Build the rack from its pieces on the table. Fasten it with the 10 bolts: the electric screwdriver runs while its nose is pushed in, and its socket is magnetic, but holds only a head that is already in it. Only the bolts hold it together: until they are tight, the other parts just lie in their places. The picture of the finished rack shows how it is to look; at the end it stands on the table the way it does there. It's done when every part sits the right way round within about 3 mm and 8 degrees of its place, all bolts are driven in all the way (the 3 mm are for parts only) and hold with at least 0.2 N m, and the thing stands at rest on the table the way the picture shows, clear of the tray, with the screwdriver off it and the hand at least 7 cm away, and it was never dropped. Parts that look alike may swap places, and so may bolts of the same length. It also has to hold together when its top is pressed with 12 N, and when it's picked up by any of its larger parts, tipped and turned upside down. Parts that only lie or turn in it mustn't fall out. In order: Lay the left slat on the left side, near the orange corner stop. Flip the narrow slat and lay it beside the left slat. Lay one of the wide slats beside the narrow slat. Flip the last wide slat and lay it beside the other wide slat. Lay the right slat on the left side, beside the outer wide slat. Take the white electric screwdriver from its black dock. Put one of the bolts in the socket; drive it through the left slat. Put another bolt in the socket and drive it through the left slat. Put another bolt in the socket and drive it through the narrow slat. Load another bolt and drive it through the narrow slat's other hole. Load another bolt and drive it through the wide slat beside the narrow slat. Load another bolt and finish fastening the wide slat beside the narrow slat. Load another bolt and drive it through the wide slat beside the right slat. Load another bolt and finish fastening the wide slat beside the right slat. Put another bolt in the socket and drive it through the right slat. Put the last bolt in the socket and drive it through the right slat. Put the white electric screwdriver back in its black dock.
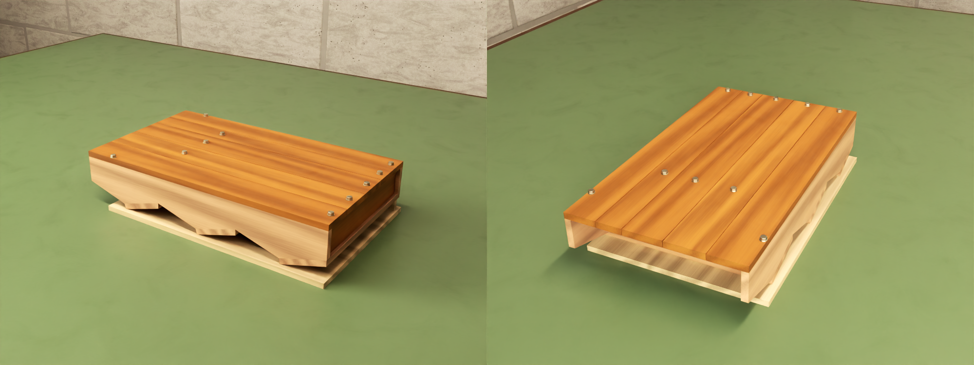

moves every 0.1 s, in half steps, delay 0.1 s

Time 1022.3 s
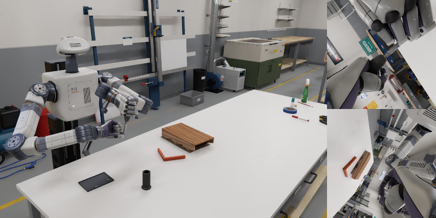C518 R457640566596524516484500599000t518540606i519553607m507544566r490542559l479541554e339646543 L476612569596527511494481598000t535436603i520461566m505463566r491469564l478470563e476626644

R501500502r500499501
R501504502t499501500m500500502r500500501l500500501 Li500494492
R500510500r500500501l500500501
R498518501e494502500
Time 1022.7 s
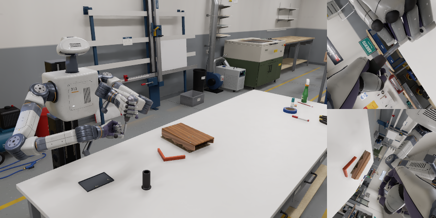C518 R457640566596524516484500599000t518540606i519553607m507544568r490541560l478540555e339646543 L476612569596527511494481598000t535436603i520461566m505463566r491469564l478470563e476626644

R496526499r500500501
R494530500l501500501 Ll499489486
R495528497m500500501
R498516499t501501500
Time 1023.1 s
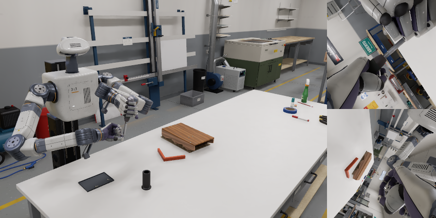C518 R457644566596524516484500599000t517541606i519553608m507544569r490541562l479540555e338647543 L476612569596526511494481598000t535436603i520461566m505463566r491469564l478470563e475627644

hold
R500498500
Lm499492494
Ll499489485
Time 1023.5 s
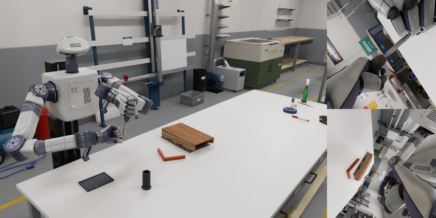C518 R456646566596524516484500599000t518541606i519553608m507544570r490541562l479540556e337648544 L476612569596527511494481598000t535436603i520461566m505463566r491469564l478470563e475626643

hold
hold
hold
hold
hold
Lm500492494
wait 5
Ll500489484
hold
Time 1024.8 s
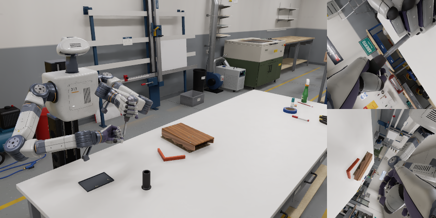C518 R456646566596524516484500599000t518541606i519553608m507544570r490541562l479540556e337648544 L476612569596527511494481598000t535436603i520461566m505463566r491469564l478470563e475626644

hold
hold
hold
hold
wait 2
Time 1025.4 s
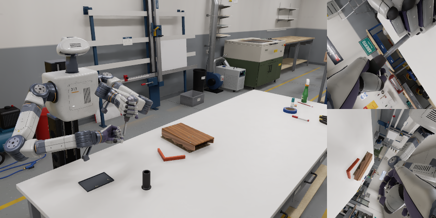C518 R456646566596524516484500599000t518541606i519553608m507544570r490541562l479540556e337648544 L476612569596527511494481598000t535436603i520461566m505463566r491469564l479470563e475626644

hold
hold
Ll499489485
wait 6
Li500494491
R498504501 L500494500
R496508499 L501492502
R488510495 L509490510500498500500
R480510489500502500500 L519494522500496500500
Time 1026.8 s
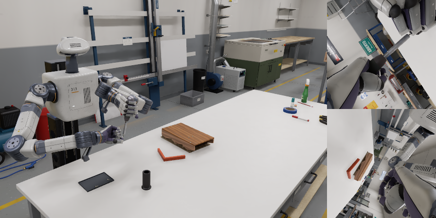C518 R456647566596524516484500599000t518541606i519553608m507544570r490541562l479540556e337649544 L476612569596527511494481598000t535436603i520461566m505463566r491469564l479470563e475626643

R473512485499512504500 L536496539500492500500
R468512484497524511500 L551504554499490498500
R467510487496542522500 L568510568499488498500
R471506492498554528500e429434477 L571516573501486498500
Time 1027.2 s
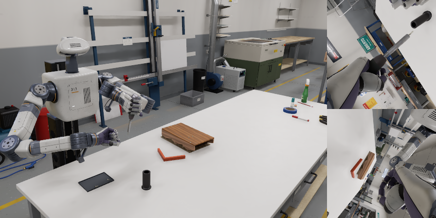C518 R451649563596527508492500600000t518541606i519553608m507544570r490541562l479540556e330648544 L482611576596525515490481598000t535436603i520461566m505463566r491469564l479470563e480627649

R476502497501554525500e446418472 L563514565501488498500
R482498497502550522500 L551512552501490498500
R485500498504546522500 L542510544500492500500
R487500500506546521500 L542510544500492500500
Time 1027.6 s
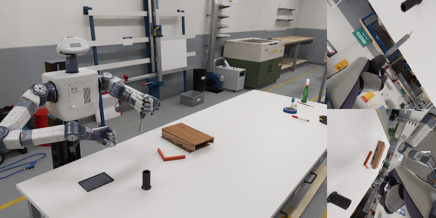C518 R446651560587543475526503596000t518541606i519553608m507544570r490541562l479540556e320634539 L495614589595523522482480596000t535436603i520461566m505463566r491469564l479470563e486630661

R489502499509548522500 L545512547500490500500i500494492l499489484
R491500498511552522500 L548512551501490498500
R490500495513558523500 L553512553501490498500
R487502491517570524500 L565516565501488498500e522504577
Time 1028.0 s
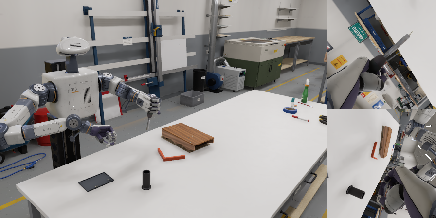C518 R443652559567557453555504584000t518541606i519553608m507544570r490541562l479540556e322631538 L503616598593522528476480595000t535436603i520461566m505463566r491469564l478470563e490632671

R486502487523580529500 L577520578499486498500
R486502487529586527500 L580520583499486498500
R485502486534588523500 L580520583501486498500
R482504482537588518500e578504504 L577516580501486498500
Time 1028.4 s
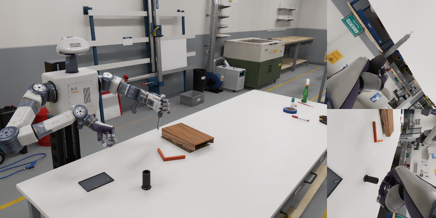C518 R439653556528574439587507548000t518541606i519553608m507544570r490541562l479540556e335635538 L517620613591520536467480592000t535436603i520461566m505463566r491469564l478470563e494633687

R480506481537588514500 L575516580501484498500
R479506479540588509500 L576518582501484498500i501494492e502490585
R477508480541586505500 L578518581501486498500
R475510478541584498500 L580516581501486498500
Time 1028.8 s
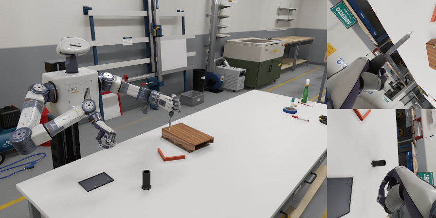C518 R434654553488589456599510494000t518541606i519553608m507544570r490541562l479540556e348637539 L532624629587517546458480588000t535436603i520461566m505463566r491469564l478470563e495633704

R468514476541578492500e488508501 L580514581502486499500
R458524471540564488500e448502494 L578514581502486499500i500494492
R446538464539550484500 L578516583501486498500
R435554463537532483500 L578518583501484498500
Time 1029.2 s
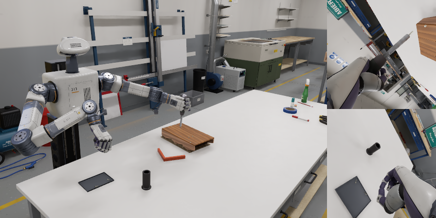C518 R427658549479598496582516445000t518541606i519553608m507544570r490541562l479540556e341640540 L550627648582515555448479583000t535436603i520461566m505463566r491469564l478470563e493629721

R432564461534520482500 L576520582501486498500
R439566463527510486500 L573520579501486498500
R452566470519504488500 L567526574501488498500
R470562484512500492500t499492506i499508505m500500502r500500501l500500501 L557534560502490499500l499489485
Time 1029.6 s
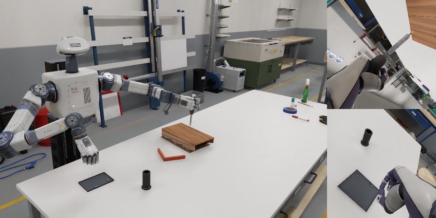C518 R416669543489598518576520439000t518541606i519553608m507544570r490541562l479540556e324643542 L563631662577512563440479577000t535436603i520461566m505463566r491469564l478470563e491628728

R485560492507500496500t497478511i497521509r500499503l500500502 L542542544502492499500
R495554497t496472510i497528509m499499503l500499503 L526548526e496502509
R498546499t498477506i497524506m499500503 L514550511
R499532498t499486502m500500502r500500502 L505542503
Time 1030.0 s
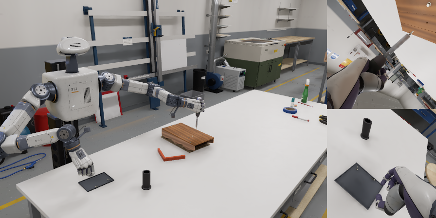C518 R413681541493597524577521440022t515521616i516573617m506543572r490540564l479540558e315646545 L572639672573510567435479573000t535436603i520461566m505463566r491469564l478470563e489628732

R500520500l500500501 L499534498
R500510500 L499522498
L499514498
L500506500r498489492
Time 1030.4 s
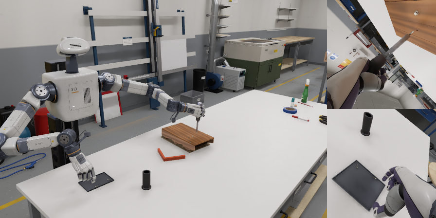C518 R412685541493597524577521440042t514508618i515586619m506543574r490540566l479539560e315647546 L573646672573510567435479573000t535436603i520461566m505463566r491469564l478470563e489630732

Rt501500500
hold
Li500494492
hold
hold
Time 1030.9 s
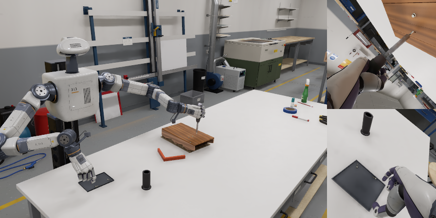C518 R413686541493597524577521440042t515508618i515586619m506543574r490540566l479539560e315647546 L573647672573510567435479573000t535436603i520461566m505463566r491468564l478470563e489630732

hold
hold
Ll500489485
Lr499490491
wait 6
L500500500
L504502505l499489485
L506504507i500494493
L504504507
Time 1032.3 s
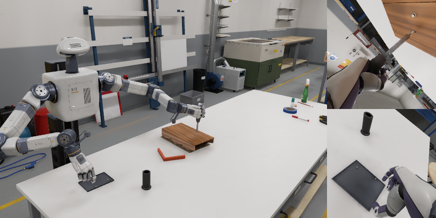C518 R412686541493597524577521440042t515508618i515586619m506543574r490540566l479539560e315647546 L573647672573510567436479573000t535436603i520461566m505463566r491469564l479470563e489630732

L501504502
L500502500
L502502499
hold
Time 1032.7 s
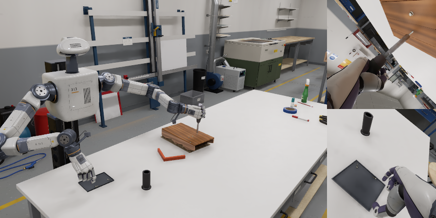C518 R413685541493597524577521440042t515508618i515586619m506543574r490540566l479539560e315647546 L574648673573510567435479573000t535436603i520461566m505463566r491469564l479470563e489630732

L501500502
L497500503
L495500504
L496500499
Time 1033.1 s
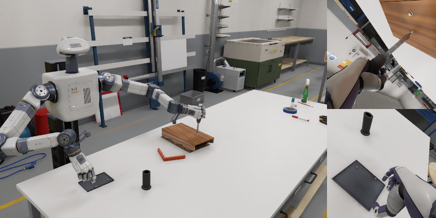C518 R413686541493597524577521440042t515508618i515586619m506543574r490540566l479539560e315647546 L574649673573510567436479574000t535436603i520461566m505463566r491469564l479470563e488630732

L497498497
L498498494
L501498496
L503498497
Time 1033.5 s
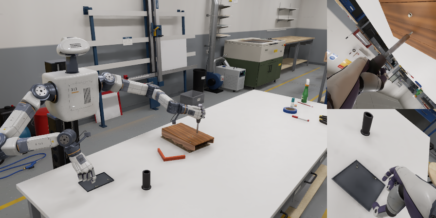C518 R413686541493597524577521440042t515508618i515586619m506543574r490540566l479539560e315647546 L574649673573510567435479573000t535436603i520461566m505463566r491469564l479470563e488630732

L504498501
L503498503
L502500506i500494492
L499500504
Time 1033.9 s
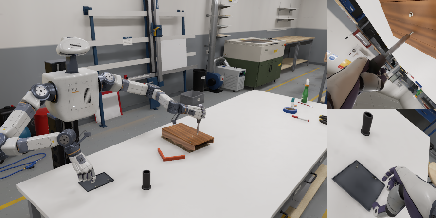C518 R412686541493597524577521440042t515508618i515586619m506543574r490540566l479539560e315647546 L574649673573510567436479573000t535436603i520461566m505463566r491469564l479470563e489630732

L497500503
L498500499
hold
hold
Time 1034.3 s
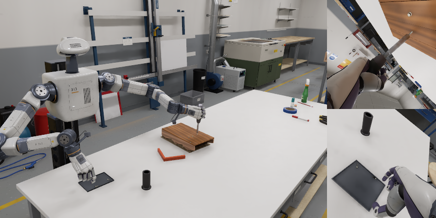C518 R413685541493597524577521440042t515508618i515586619m506543574r490540566l479539560e315647546 L574649674573510567436479573000t535436603i520461566m505463566r491469564l479470563e488630732

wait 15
Lm500492495
hold
hold
hold
Lr498489492
hold
Lm500492494
hold
hold
hold
hold
hold
hold
Lm499492494r499490491
hold
hold
hold
hold
hold
hold
hold
hold
hold
hold
Lr498490491
hold
hold
Lm500492494
hold
hold
hold
hold
hold
Lr499490491
hold
hold
hold
hold
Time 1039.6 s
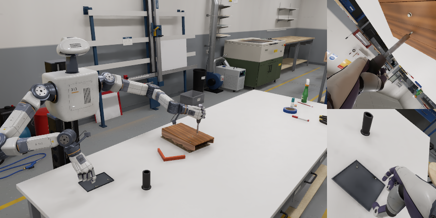C518 R413686541493597524577521440042t515508618i515586619m506543574r490540566l479539560e315647546 L574649673573510567436479573000t535436603i520461566m506463566r491469564l479470563e488630732

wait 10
L500500500
L500502500i501494491m499492494
L498504501
L498506501l499489485
L499506498
L499504498i500494492
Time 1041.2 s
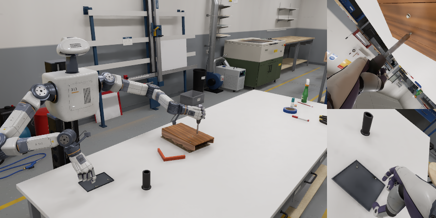C518 R413686541493597524577521440042t515508618i515586619m506543574r490540566l479539560e315647546 L574650673573510567435479573000t535436603i521461566m505463566r491469564l478470563e488630732

hold
Lr499489492
hold
Lm500492494
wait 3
Lr498490491
hold
